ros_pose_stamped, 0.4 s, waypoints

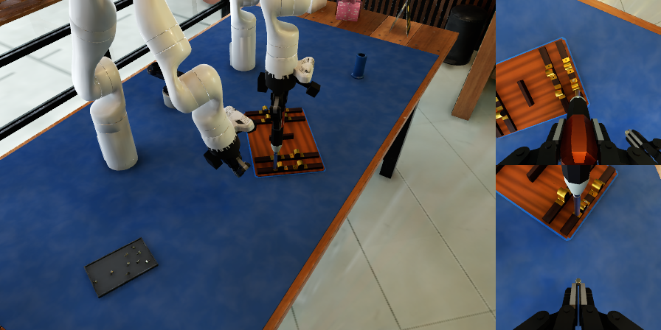R 436 -262 870, 8 32 -94, 97 -25 0, 2. L 471 -119 960, 1 -1 -100, 34 -94 1, 30. Camera 875 -877 1617, -40 60 -70, 83 55 0
right_pose: {position: {x: 0.4357, y: -0.2615, z: 0.8698}, orientation: {x: -0.779, y: -0.604, z: -0.133, w: 0.103}}
right_gripper: {position: 0.0017}
left_pose: {position: {x: 0.4706, y: -0.1193, z: 0.9596}, orientation: {x: 0.985, y: 0.174, z: 0.006, w: 0.004}}
left_gripper: {position: 0.0303}

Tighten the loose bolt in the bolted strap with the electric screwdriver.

right_pose: {position: {x: 0.4360, y: -0.2607, z: 0.8704}, orientation: {x: -0.779, y: -0.605, z: -0.133, w: 0.103}}
right_gripper: {position: 0.0000}
left_pose: {position: {x: 0.4706, y: -0.1192, z: 0.9536}, orientation: {x: 0.985, y: 0.174, z: 0.008, w: 0.005}}
left_gripper: {position: 0.0003}
